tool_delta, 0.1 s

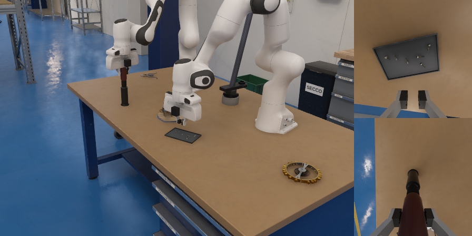R -288 522 1799, 0 100 0, 69 0 73, 35. L 32 627 1384, 0 100 0, 73 0 -69, 16. Camera 713, 1 40 92, 100 -2 0

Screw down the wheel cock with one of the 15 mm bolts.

R500500500500500500465 L504521513500500461500
